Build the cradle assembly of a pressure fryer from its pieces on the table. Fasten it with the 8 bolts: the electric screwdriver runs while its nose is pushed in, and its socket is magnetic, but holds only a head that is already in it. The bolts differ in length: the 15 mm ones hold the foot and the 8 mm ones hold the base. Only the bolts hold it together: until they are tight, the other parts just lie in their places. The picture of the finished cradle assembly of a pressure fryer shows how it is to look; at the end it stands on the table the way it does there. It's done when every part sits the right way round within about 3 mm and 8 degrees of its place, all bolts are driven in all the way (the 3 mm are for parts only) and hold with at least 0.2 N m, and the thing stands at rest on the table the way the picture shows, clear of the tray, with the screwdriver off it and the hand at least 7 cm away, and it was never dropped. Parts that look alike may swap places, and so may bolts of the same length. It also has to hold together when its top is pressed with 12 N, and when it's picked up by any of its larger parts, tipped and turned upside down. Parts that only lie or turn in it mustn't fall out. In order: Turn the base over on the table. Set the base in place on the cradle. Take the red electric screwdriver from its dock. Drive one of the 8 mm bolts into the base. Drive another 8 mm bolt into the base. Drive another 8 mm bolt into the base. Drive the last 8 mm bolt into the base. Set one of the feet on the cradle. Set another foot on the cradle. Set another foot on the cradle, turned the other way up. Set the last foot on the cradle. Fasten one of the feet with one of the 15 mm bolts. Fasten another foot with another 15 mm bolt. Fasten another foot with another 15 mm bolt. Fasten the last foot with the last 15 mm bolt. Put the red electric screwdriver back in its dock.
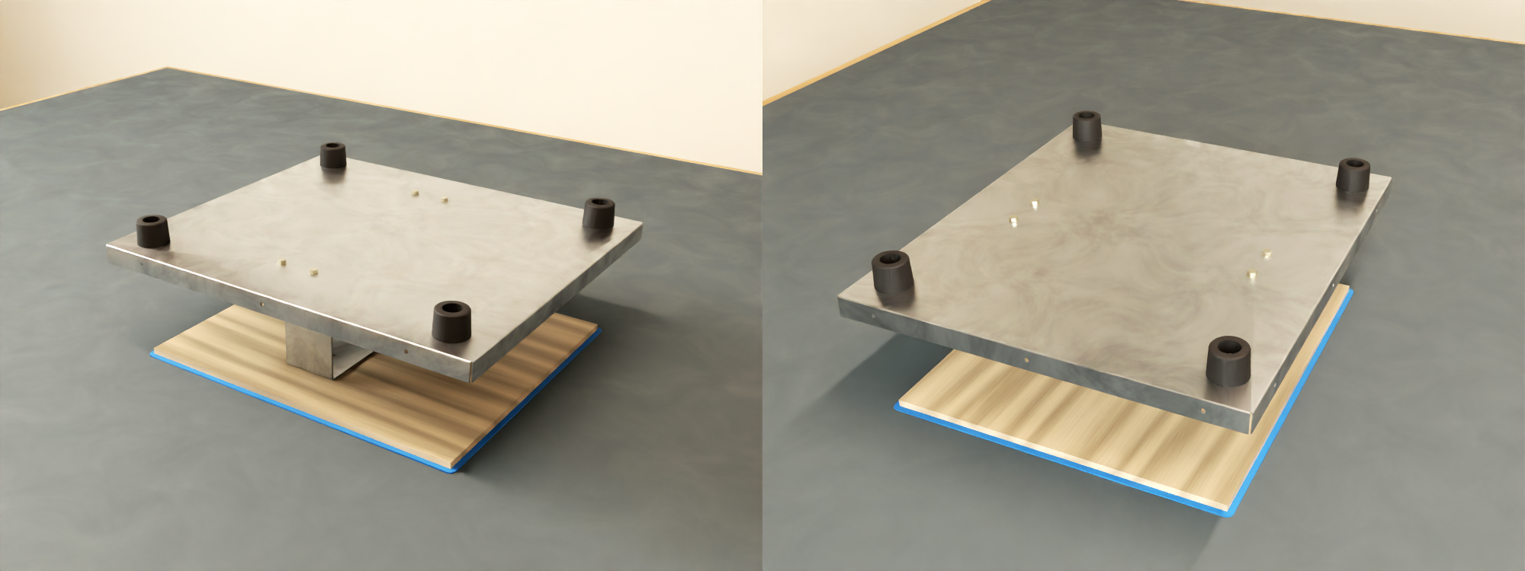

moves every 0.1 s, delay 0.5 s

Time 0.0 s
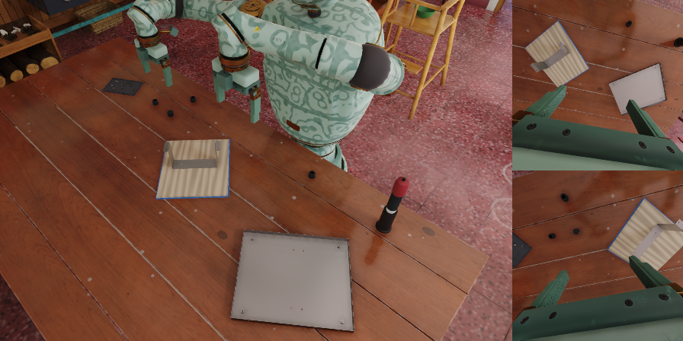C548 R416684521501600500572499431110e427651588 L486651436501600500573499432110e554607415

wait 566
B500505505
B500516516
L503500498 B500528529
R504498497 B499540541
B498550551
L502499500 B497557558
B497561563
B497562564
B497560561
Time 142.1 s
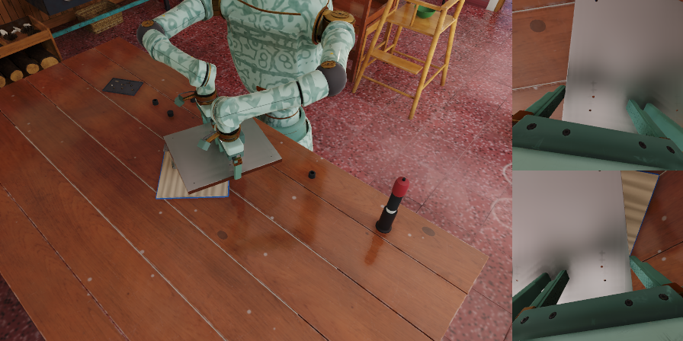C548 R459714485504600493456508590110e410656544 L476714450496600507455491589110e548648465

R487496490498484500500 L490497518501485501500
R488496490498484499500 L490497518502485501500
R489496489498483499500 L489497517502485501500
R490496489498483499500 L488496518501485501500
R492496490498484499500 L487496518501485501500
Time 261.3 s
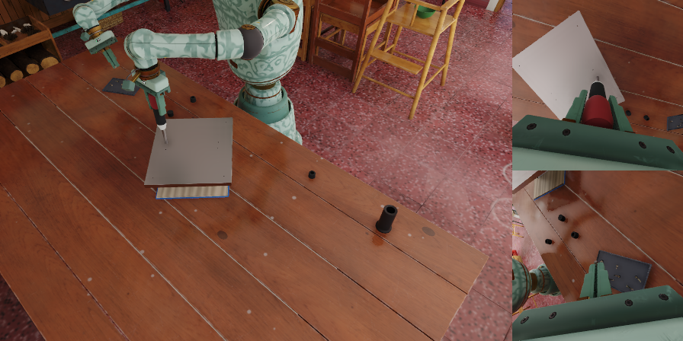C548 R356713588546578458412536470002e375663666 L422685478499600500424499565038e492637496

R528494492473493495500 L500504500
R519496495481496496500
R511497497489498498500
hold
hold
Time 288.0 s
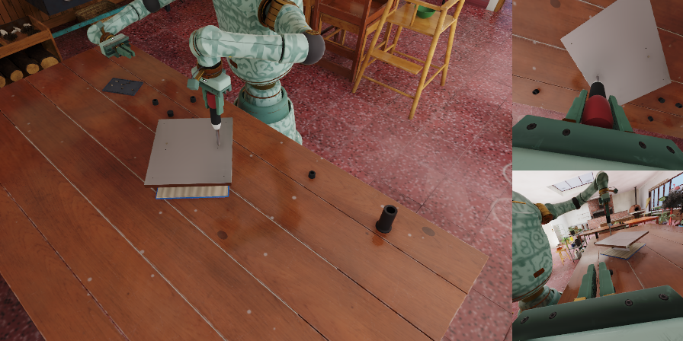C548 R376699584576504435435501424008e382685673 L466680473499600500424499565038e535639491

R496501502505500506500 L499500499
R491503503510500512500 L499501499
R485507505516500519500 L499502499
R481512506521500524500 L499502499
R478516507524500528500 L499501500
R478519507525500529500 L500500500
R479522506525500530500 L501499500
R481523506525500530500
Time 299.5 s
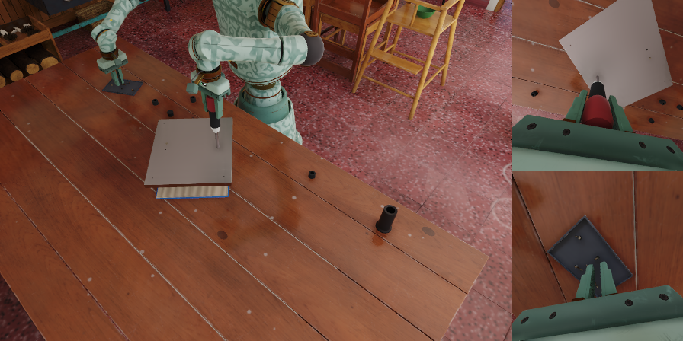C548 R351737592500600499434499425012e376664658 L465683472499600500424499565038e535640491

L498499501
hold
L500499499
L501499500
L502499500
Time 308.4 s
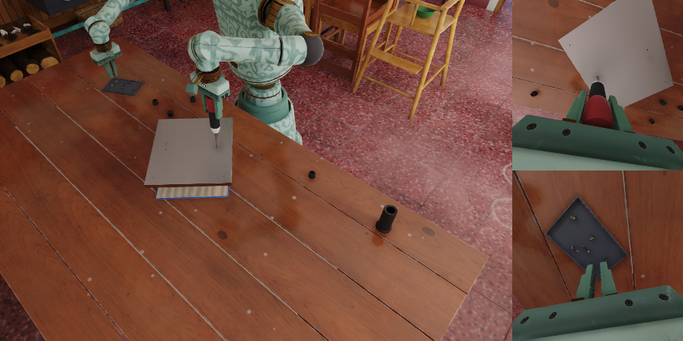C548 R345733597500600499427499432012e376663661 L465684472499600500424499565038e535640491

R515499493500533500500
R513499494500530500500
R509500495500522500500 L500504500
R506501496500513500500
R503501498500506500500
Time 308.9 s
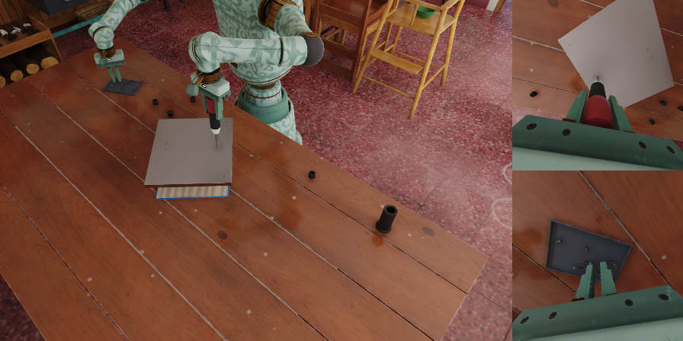C548 R349737595500600499401500486012e376667661 L465684472499600500424499565038e535641491

R501500499500502500500
R500499500 L500504500
hold
hold
L501504500
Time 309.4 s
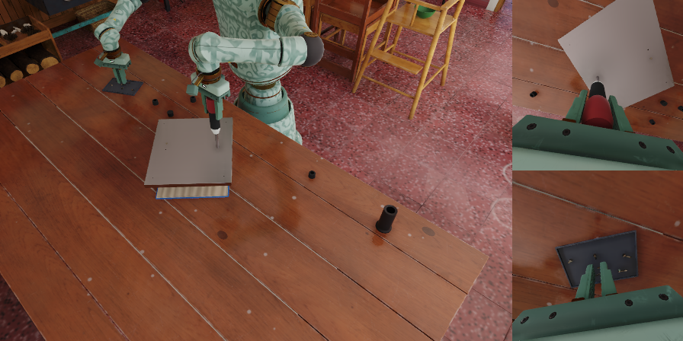C548 R354737593499600500403499526012e377669660 L465685472499600500424500565038e535641491

hold
hold
hold
hold
hold
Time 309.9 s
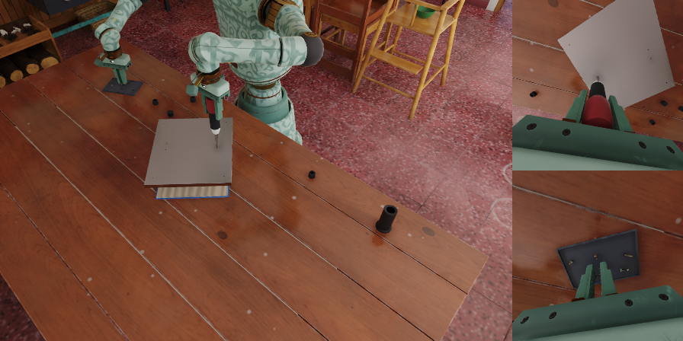C548 R354737593499600500404499527012e377669660 L465685472499600500424500565038e535641491

hold
hold
L500504500
hold
hold
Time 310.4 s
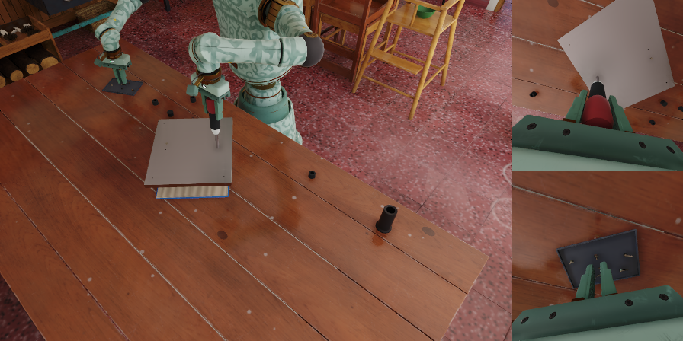C548 R354737593499600500404499527012e377669661 L465685472499600500424500565038e535641491

hold
hold
hold
hold
hold
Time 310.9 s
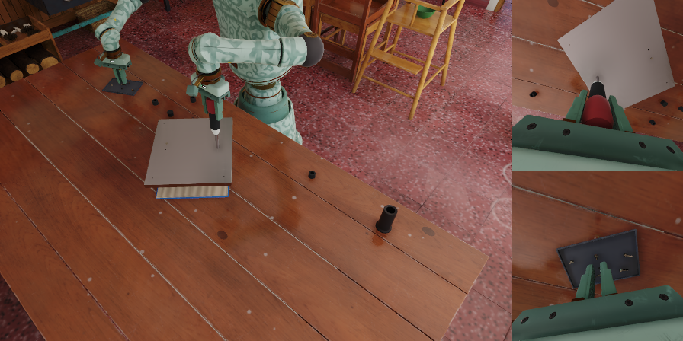C548 R354737593499600500404499527012e377669661 L465685472499600500424500565038e535641491

hold
hold
hold
hold
hold
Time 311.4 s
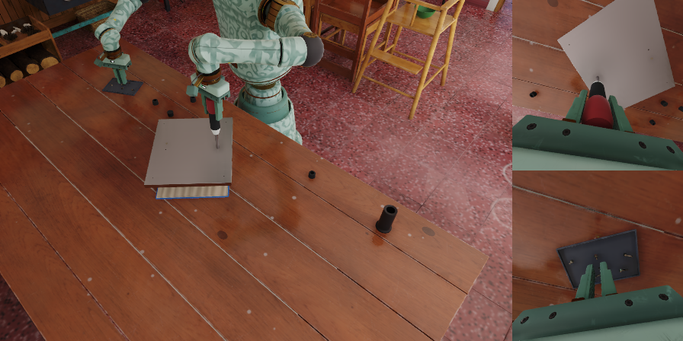C548 R354737593499600500404499527012e377669661 L465685472499600500424500565038e535641491

hold
hold
hold
hold
hold
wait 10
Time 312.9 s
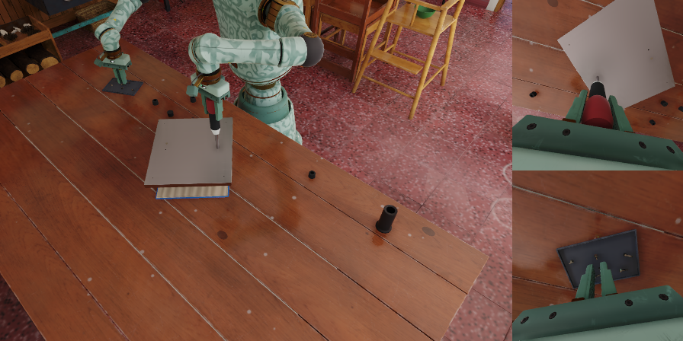C548 R354737593499600500404499527012e377669661 L465685472499600500424500565038e535641491

hold
hold
hold
hold
hold
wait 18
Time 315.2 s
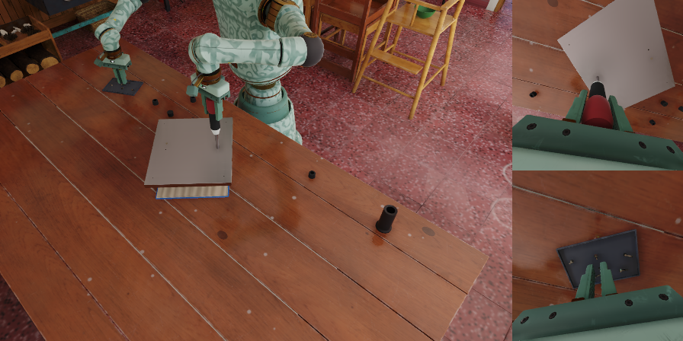C548 R354737593499600500404499527012e377669661 L465685472499600500424500565038e535641491

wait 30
R499502498500501500500 L501500500
R498506496500503500500 L500495500
R498509495 L500490500
R499509496500502500500 L500486500
R500507499 L499477504
R501506502 L496473508
R501504503 L489474517
R502502503 L482478529
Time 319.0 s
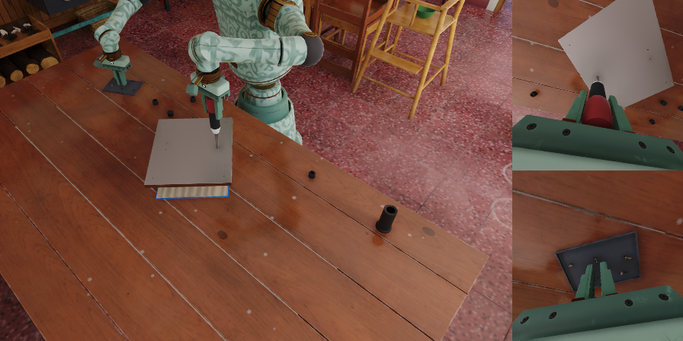C548 R353740591500600500404500529012e377670659 L465684472499600500424499565038e534640491

L475479537
R501500501 L472478540
R500500500 L471478539
L472478539
L473478540
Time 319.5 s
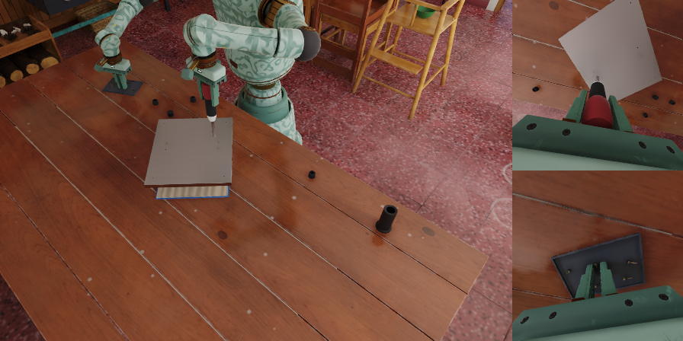C548 R353742591500600500405500530012e378671658 L462673477499600500424499565038e532636491

L473479540
L472483541
L471489543
L471495544
L471498543
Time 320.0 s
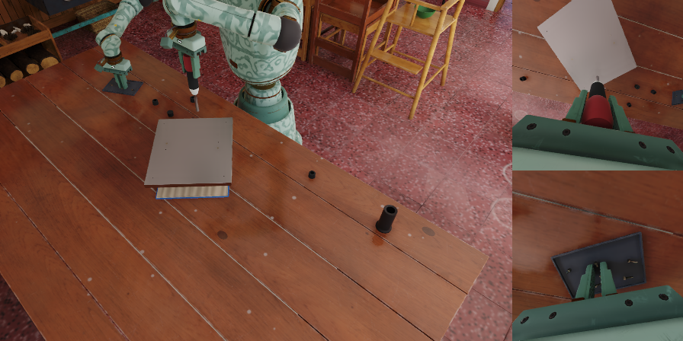C548 R354743591500600500405500530012e378672658 L446661500499600500424500565038e515628493

L471499542
L470498542
L469498543
L471500545
L472501544
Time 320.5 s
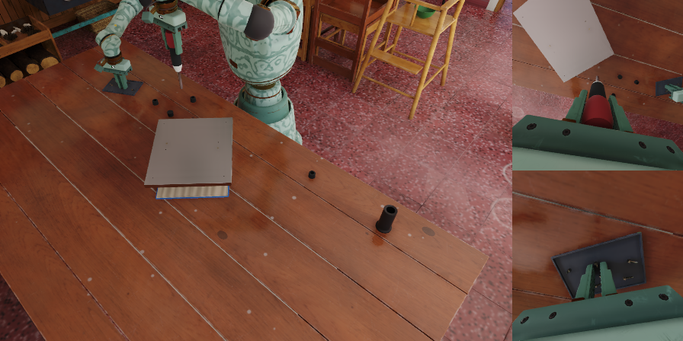C548 R354743591500600500405500530012e378672658 L430657522499600500424500565038e496623499

L471500543
L471499541
L473499539
L479500531
L486501520
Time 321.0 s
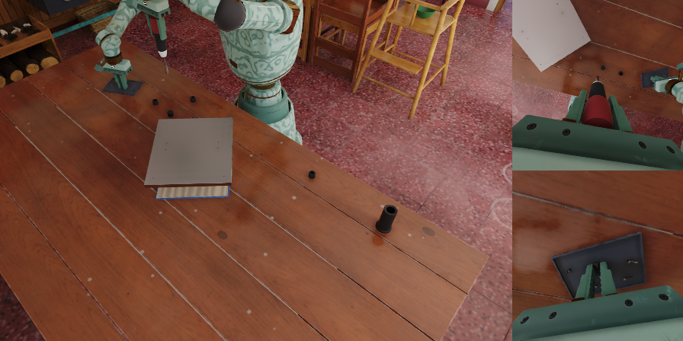C548 R354743591500600500405500530012e378672658 L415657545500600500424500565038e476622511

L493500509
hold
L500499500
hold
hold
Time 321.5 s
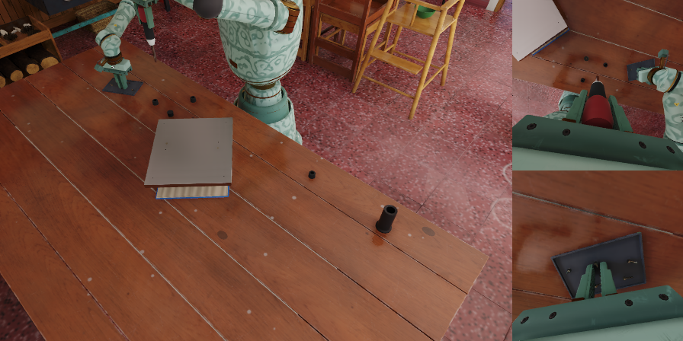C548 R354743591500600500405500530012e378672658 L403657562500600500424500565038e464621525

L501498500
hold
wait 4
R501500501
R501500502500500500497
R502501502500500500507
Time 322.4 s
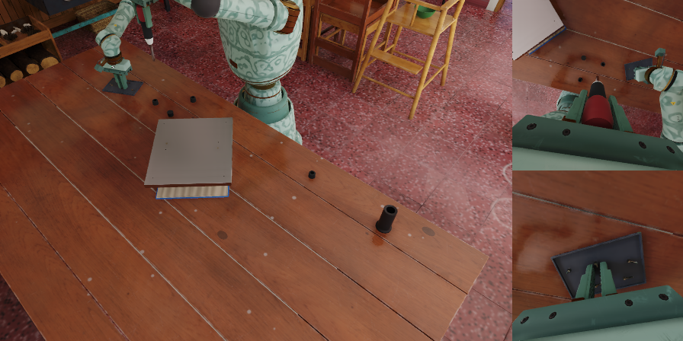C548 R354743591499600500405500530012e378672658 L402658564499600500424499565038e462621527

R502501502500500500507
R501501502500500500507
R501501501500500500507
R501501501500500500507
R501501501500500500507
R500501501500500500507
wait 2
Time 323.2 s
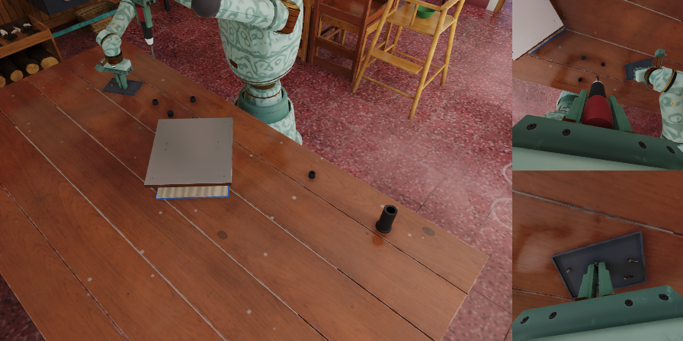C548 R354743592499600500405499530006e378672659 L402658564499600500424499565038e462621527

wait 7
R500497501
R500491501
R503484498497496497500
R508478495492490492500
R514472492486484486500
R518465490480479482500
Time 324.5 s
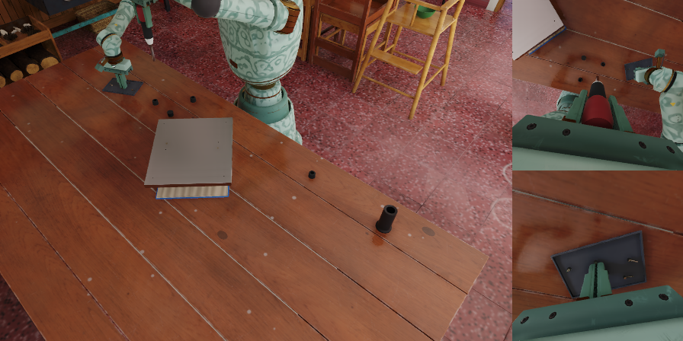C548 R354742592499600500405499530002e377671659 L402658564499600500424499565038e462621527

R521461487476476482500
R522458485473476483500
R522457485470477484500
R522456485468479485500
R525460485467481487500
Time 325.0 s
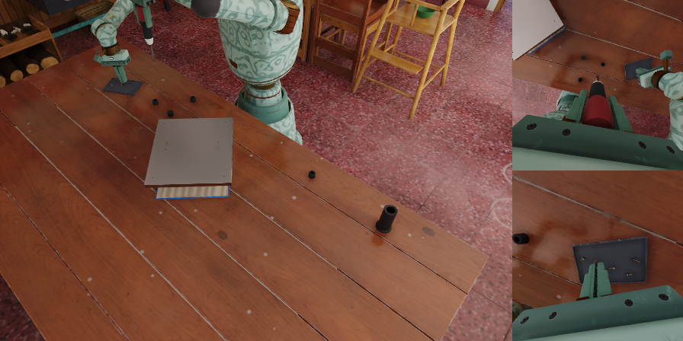C548 R358732589514598486402516512002e377669663 L402658564499600500424499565038e462621527

R530466483465483489500
R536475482463485490500
R539483481462487490500
R538490481466490492500
R537493480473494494500
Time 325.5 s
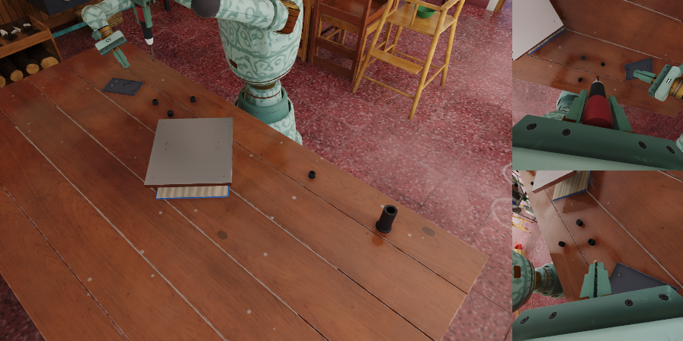C548 R369710582551573455416534458002e377670669 L402658564499600500424499565038e462621527

R535495479482497496500
R532498478
R526500481
R519500486
R512500492
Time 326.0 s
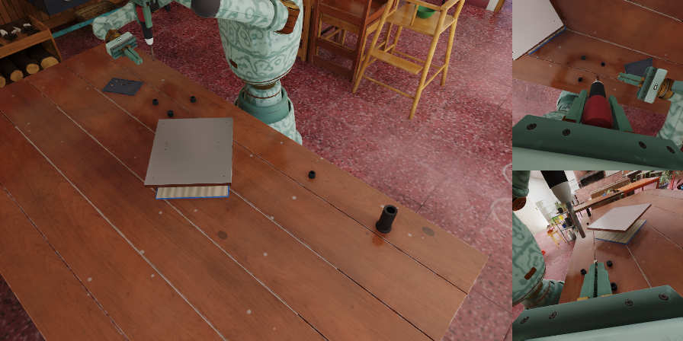C548 R389699571573525437434505425002e383687670 L402658564499600500424499565038e462621527

R505500497
hold
hold
hold
hold
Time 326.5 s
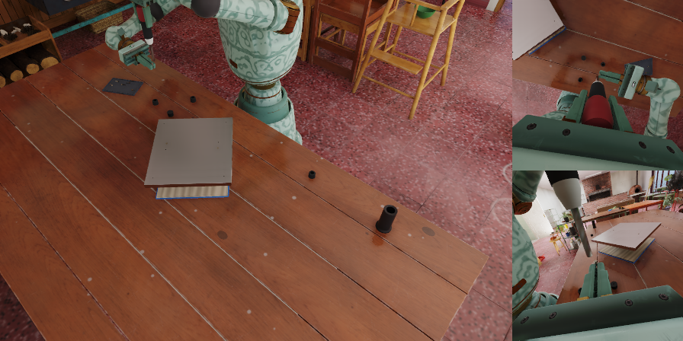C548 R401699562574519436434501425002e386692665 L402658564499600500424499565038e462621527

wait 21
L500500499
L499502498
R501499500 L498502497
L498502496
L499502498
L500501499
L501501500
L501502501
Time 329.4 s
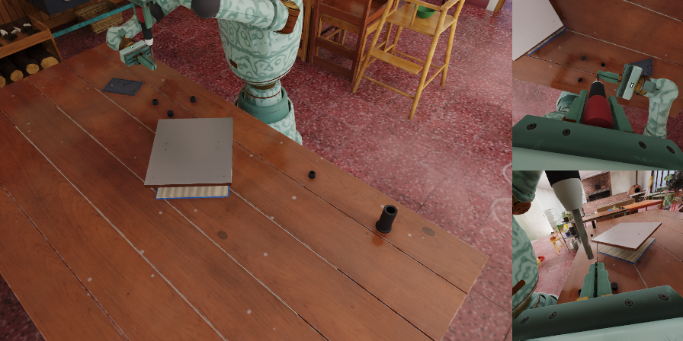C548 R401699562574519436434501425002e386692665 L401658563499600500424499565038e462622527

L501503501
R501498501499500500500 L501503501
L500503501
L500503500
R500497500 L500504500
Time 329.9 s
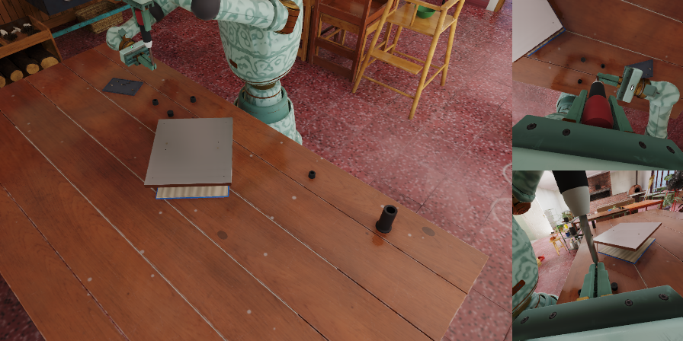C548 R402699562574520436434501425002e386692665 L401660562499600500424499565038e462623526

L501504500
R501496499498500497500
R501496499496500495500
R502497499495500494500
R502498499494500494500 L500502501
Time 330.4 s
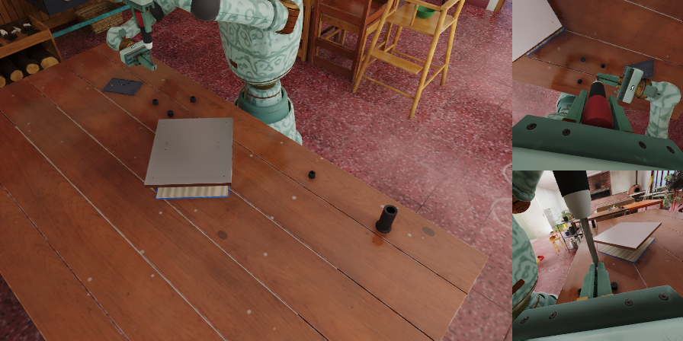C548 R402699562574520436434501425003e386692666 L401661562499600500424499565038e461623526

R502498500494500494500
R502498500495500494500
L501499501
R502497500 L501497501
R501497500 L501497501
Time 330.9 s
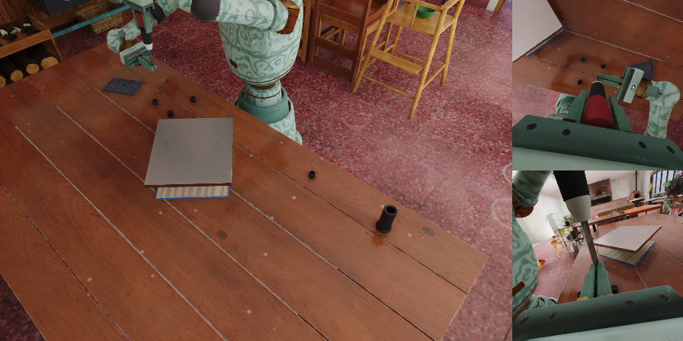C548 R402699562575513435434501425003e388695665 L401662562499600500424500564038e461624526

hold
L500499501
hold
hold
hold
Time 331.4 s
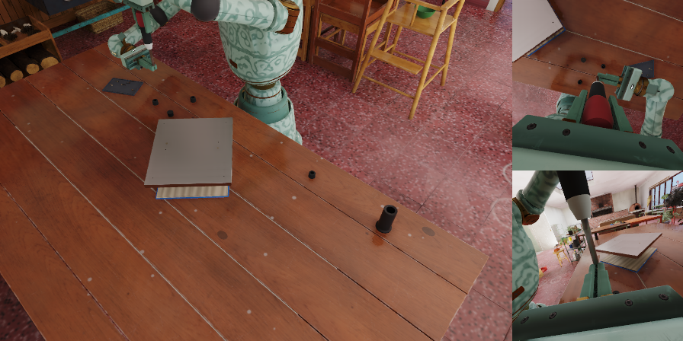C548 R402699562575505434434501425002e389697664 L401661562499600500424500565038e461623526

hold
hold
hold
hold
hold
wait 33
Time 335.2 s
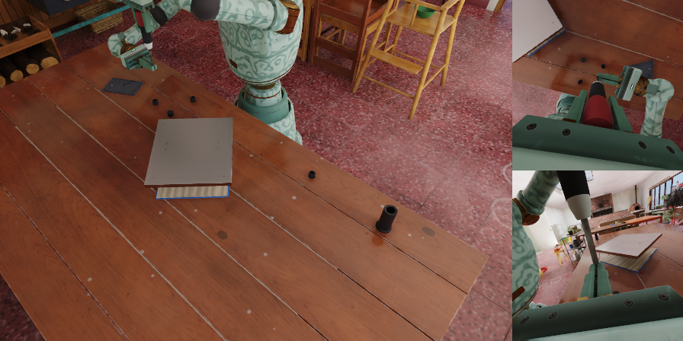C548 R402699562575504434434501425002e389697664 L401661562500600500424500565038e461623526

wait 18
R501500500499500500515
R501500500499500500507 L501499501
hold
hold
hold
hold
L501497500
hold
hold
hold
R499499502 L501496500
R494499506 L501491498
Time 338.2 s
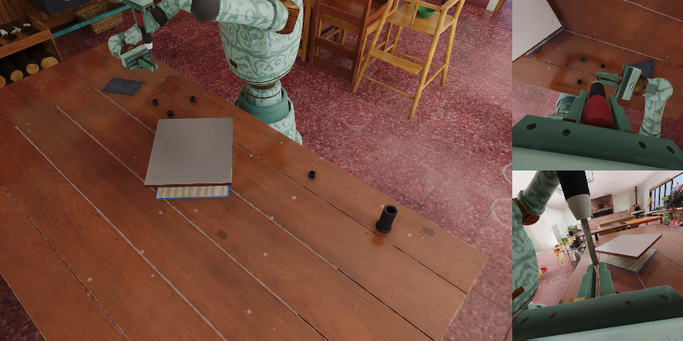C548 R402699562575504434434501425009e389697664 L401661562499600500424499565038e461623526

R486499512 L503489489
R477499520 L505493474
R471499526 L508497461
R467498530 L511497453
R466497532 L514496449
R467497530 L515497449
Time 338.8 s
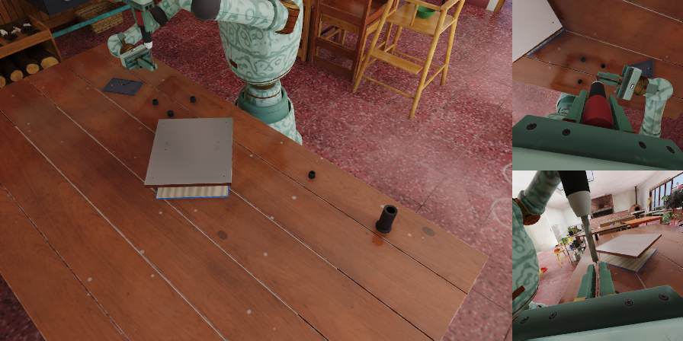C548 R401699563575504434434501425009e389697665 L401660562499600500424499565038e462622526

R472498524 L516499449
R480499517 L516501449
R489499510 L516504448
L515509448
R500499501 L514514449
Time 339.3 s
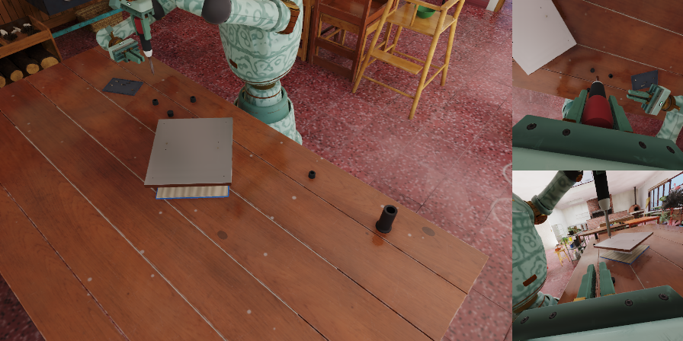C548 R385699576575504434434501425009e386692671 L405658541499600501424499565038e471621516

L514518450
L513519452
L512519451
L511519451
L511519452
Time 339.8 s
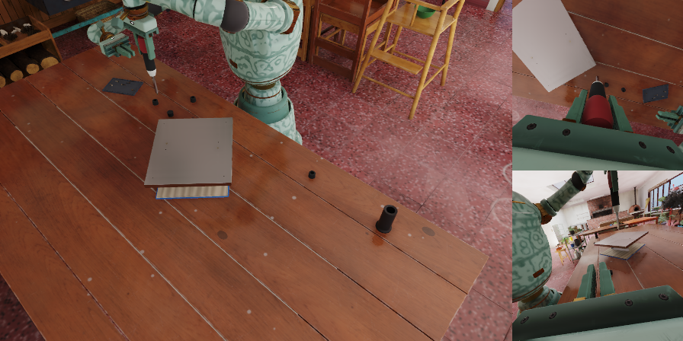C548 R376698584575504434434501425009e384688672 L413662511499600501424499565038e485624504

L510517459
L508515469
L506512481
L503510491
L502507497
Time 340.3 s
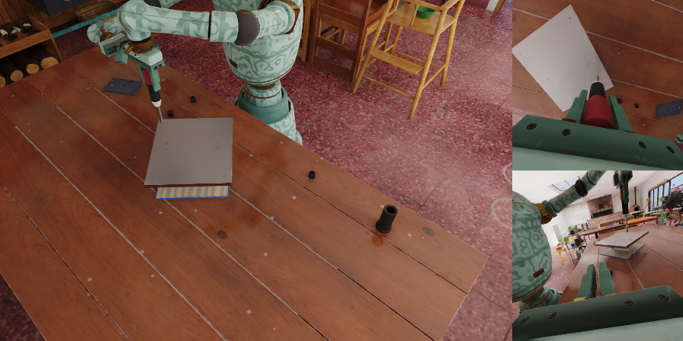C548 R376698584575504434434501425009e384688672 L419673484499600501424499565038e490630499

L501503500
hold
hold
hold
hold
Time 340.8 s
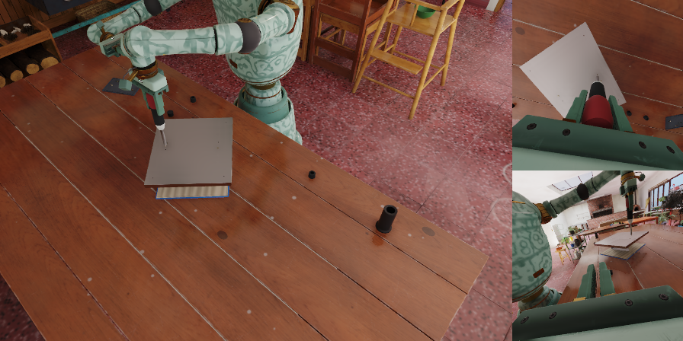C548 R376698584575504434434501425009e384688672 L422681472499600500424499565038e490634497

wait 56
L499499500
L498499498
L498500498
L499500499
L501500500
L502499500
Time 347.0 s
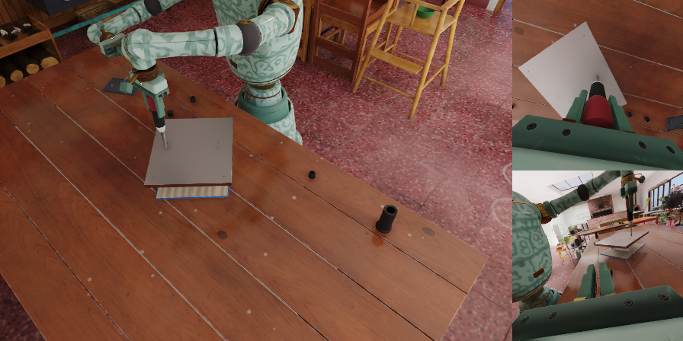C548 R376698584575504434434501425009e384688672 L422681472499600500424499565038e490634497

hold
L501499501
L500499502
hold
L500498501
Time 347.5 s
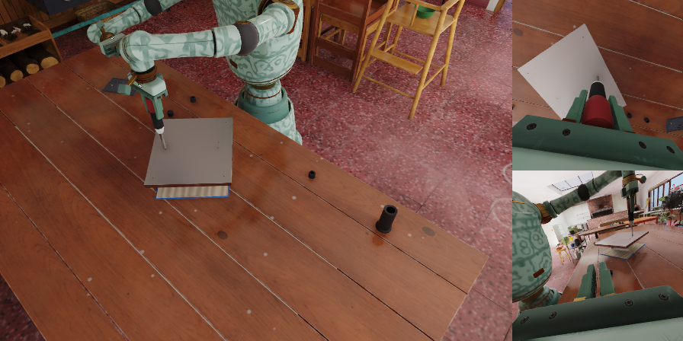C548 R376698584575504434434501425009e384688672 L422682471499600500424499565038e489635498

L500498500
hold
L502498500
L502498501
L501498501
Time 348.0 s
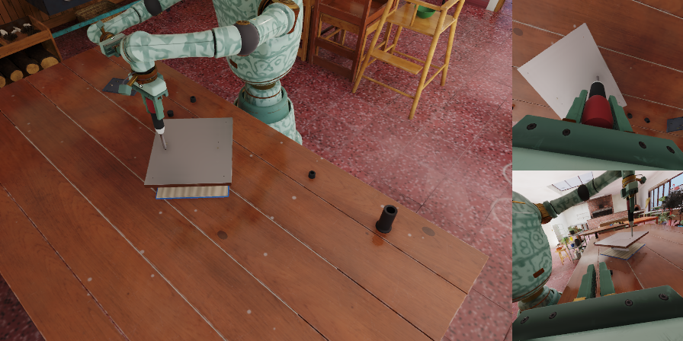C548 R376698584575504434434501425009e384688672 L422683471499600500424499565038e489635498

L500499501
L500499501
hold
hold
hold
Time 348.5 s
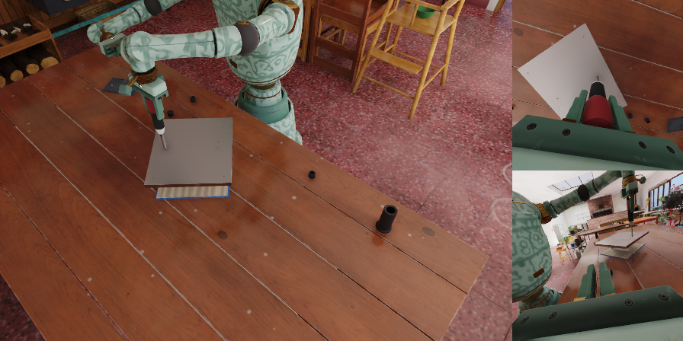C548 R376698584575504434434501425009e384688672 L422683471499600500424499565038e489635498

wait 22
L500499501
L501499501
L502499500
hold
L501498501
hold
